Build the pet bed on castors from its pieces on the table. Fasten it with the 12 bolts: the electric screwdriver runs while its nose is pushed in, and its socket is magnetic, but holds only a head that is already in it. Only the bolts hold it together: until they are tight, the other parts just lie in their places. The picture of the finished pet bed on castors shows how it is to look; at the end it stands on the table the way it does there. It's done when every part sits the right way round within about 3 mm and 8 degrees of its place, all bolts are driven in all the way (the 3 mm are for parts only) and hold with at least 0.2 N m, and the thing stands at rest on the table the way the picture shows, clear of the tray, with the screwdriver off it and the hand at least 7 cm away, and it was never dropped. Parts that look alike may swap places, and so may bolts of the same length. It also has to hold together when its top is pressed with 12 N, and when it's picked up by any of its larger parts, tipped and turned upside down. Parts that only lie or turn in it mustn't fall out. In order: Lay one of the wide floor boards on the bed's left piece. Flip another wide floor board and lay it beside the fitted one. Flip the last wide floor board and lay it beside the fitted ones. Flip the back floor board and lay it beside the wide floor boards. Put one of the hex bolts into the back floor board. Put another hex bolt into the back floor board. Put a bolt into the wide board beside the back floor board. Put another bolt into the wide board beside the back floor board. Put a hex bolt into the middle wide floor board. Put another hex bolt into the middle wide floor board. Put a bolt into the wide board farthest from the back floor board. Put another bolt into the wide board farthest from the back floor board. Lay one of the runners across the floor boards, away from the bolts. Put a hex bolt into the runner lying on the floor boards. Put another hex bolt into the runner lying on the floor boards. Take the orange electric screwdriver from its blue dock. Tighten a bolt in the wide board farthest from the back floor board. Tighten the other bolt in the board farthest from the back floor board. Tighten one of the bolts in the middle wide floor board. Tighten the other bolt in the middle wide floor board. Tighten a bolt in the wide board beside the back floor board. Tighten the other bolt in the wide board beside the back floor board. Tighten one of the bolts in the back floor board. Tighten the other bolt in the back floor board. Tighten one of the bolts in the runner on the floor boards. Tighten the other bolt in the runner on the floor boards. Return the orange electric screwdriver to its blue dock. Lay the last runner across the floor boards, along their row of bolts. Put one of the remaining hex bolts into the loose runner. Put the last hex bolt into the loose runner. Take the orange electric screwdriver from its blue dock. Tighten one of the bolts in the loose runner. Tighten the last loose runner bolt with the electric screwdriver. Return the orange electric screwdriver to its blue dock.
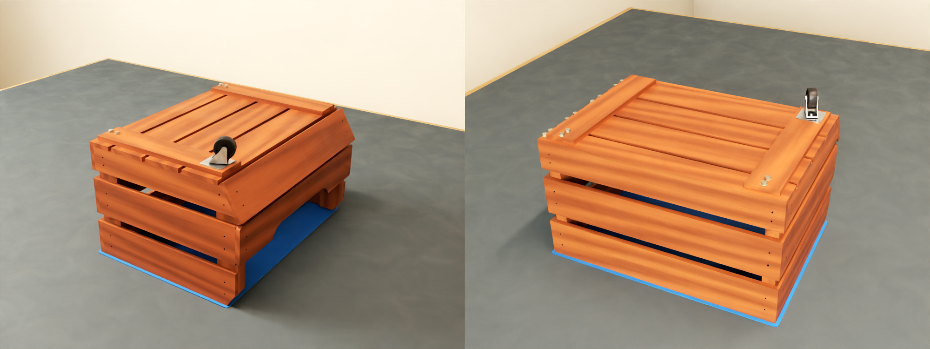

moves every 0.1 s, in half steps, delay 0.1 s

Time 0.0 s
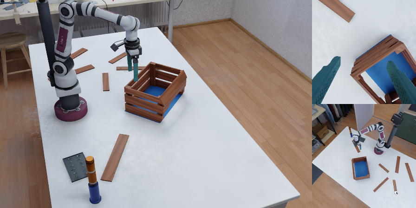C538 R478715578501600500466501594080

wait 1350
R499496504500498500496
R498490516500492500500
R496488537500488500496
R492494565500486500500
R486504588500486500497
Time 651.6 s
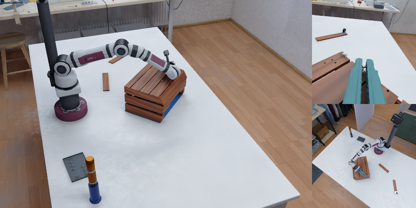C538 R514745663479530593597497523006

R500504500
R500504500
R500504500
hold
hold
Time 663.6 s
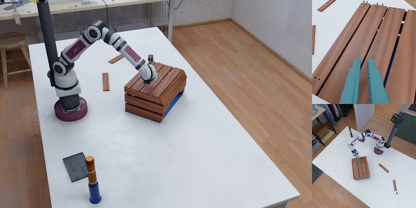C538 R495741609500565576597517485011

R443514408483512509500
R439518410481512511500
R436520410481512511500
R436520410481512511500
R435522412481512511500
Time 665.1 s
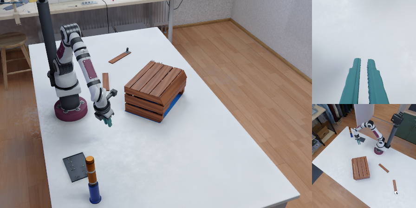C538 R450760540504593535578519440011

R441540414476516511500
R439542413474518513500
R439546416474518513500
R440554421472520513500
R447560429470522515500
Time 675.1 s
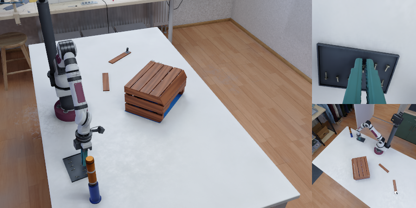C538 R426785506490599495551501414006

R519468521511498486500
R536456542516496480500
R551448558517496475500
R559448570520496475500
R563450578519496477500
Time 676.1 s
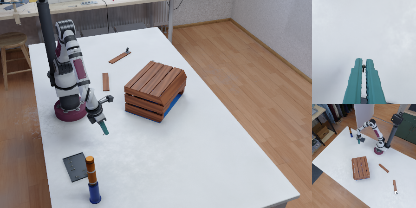C538 R452762539523595520557504418006

R563460588515498481500
R564460587515498481500
R567462586515498481500
R569466586515496481500
R568468588515496481500
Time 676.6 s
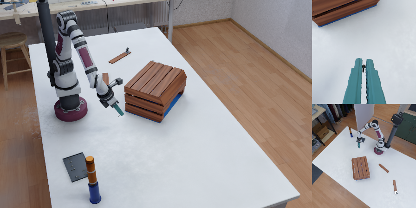C538 R467754559535589530558504419006

R567470589515498481500
R567472589515498481500
R568472588514498483500
R568472588512498484500
R566474591512498484500
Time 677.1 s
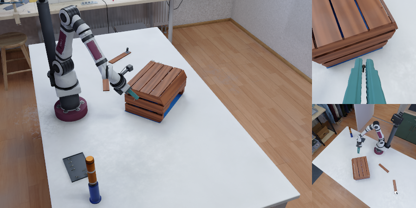C538 R484746581546580540561504421006

R564476592514498483500
R562478593514498483500
R560482594512498484500
R561484597512498484500
R559486599512498484500
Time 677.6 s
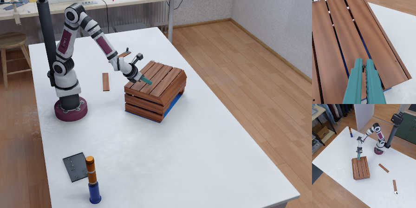C538 R501741608555568548563504422006

R558486597512496484500
R555488598512496484500
R551490597512498484500
R545492600512498484500
R543494601514498483500
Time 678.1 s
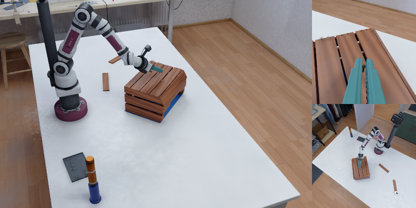C538 R514738630561557555565504424006

R540498604515498481500
R538500607517496478500
R532508592519496477500
R522516566519496477500
R510522536514498483500
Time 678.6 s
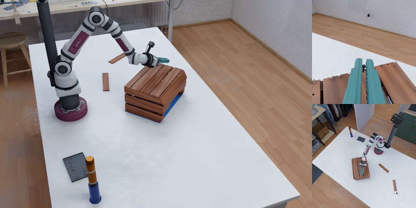C538 R523739655568538563567503426006

R502524514
R500518503
R500510500500500500500
hold
hold
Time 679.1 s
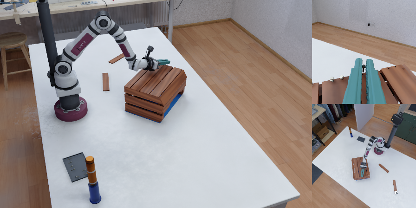C538 R523743658569531565568502427006

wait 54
R500502500
R500504500
R500504500
R500504500
R500504500
R500504500
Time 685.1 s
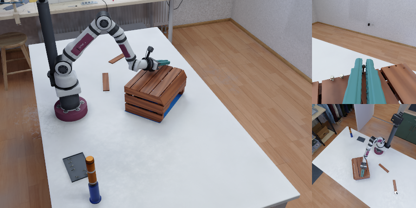C538 R523744658569531565568502427006

R500506500
hold
R500506500
hold
hold
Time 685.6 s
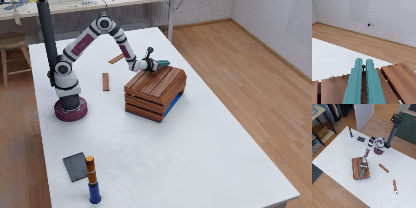C538 R524744658569530565568502427006

hold
R500504500
hold
hold
hold
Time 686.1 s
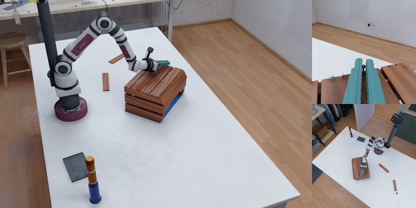C538 R524744658569530565568502427006

hold
hold
hold
hold
hold
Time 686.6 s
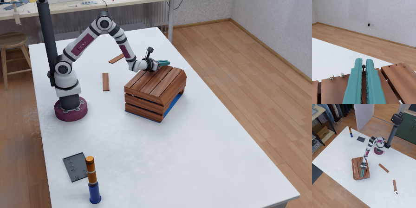C538 R524744658569530565568502427006

hold
hold
hold
hold
hold
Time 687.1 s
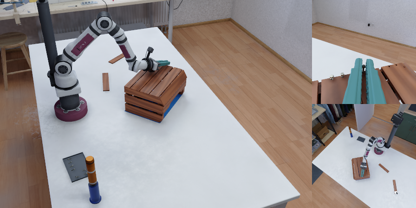C538 R524744658569530565568502427006

hold
hold
hold
hold
hold
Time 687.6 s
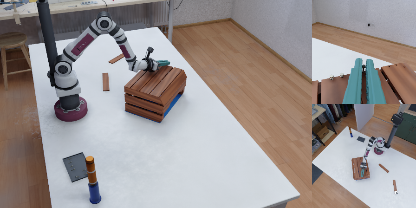C538 R524744658569530565568502427006

hold
hold
hold
hold
hold
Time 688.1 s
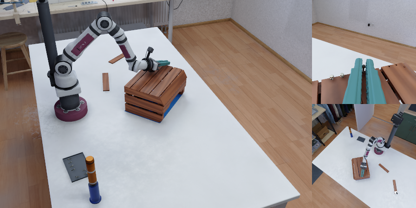C538 R524744658569530565568502427006

hold
hold
hold
hold
hold
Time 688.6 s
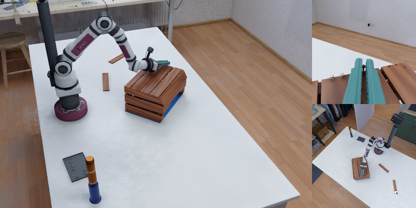C538 R524744658569530565568502427006

hold
hold
hold
hold
hold
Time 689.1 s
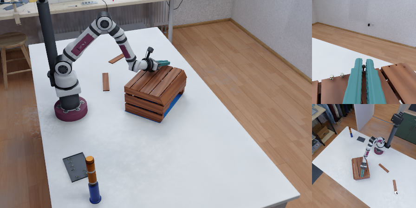C538 R524744658569530565568502427006

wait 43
R498504499
R497504500
hold
R497502500
R498500499
R500502500
R500504500
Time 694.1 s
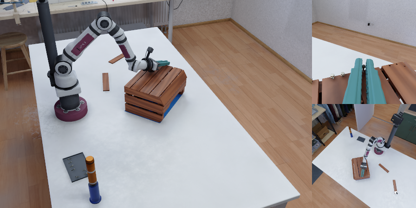C538 R523744658569531565568502427006

hold
R500502500
R500502500
R500502500
R500502500
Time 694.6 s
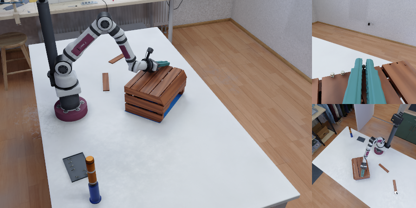C538 R523745658569531565568502427006

R500502500
hold
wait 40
R502500501
R504500501
hold
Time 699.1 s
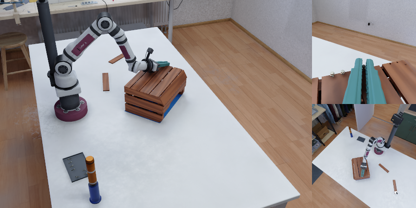C538 R523746658569531565568502427006

hold
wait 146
R500500500500500500515
R500500500500500500505
hold
hold
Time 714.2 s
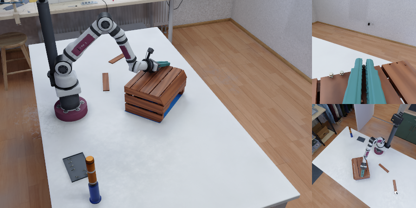C538 R524746658569531565568502427006

R500494500
R501480498499500502500
R497472485494500508500
R488476460486502517500
R477484433483502522500
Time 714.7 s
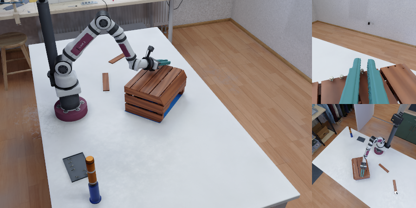C538 R524742657569533565568503427011

R469494411483504522500
R463500399485504522500
R460504394487502520500
R457506394486502517500
R453510396486502517500
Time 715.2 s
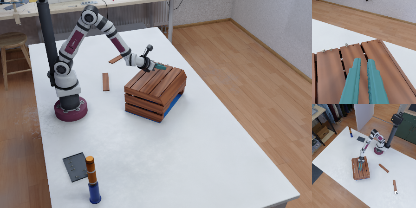C538 R516740635563553557565504425011

R450510399488502516500
R448510402488502516500
R447512404489502517500
R445512402489502517500
R441514404488502516500
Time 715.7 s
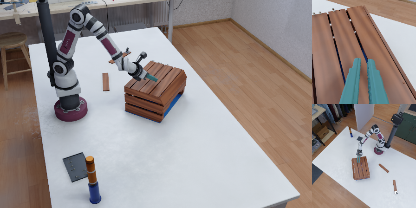C538 R502742606555567550563505423011

R438516404488502516500
R437520406488502516500
R434522409489502517500
R434524409488502518500
R436524410488502518500
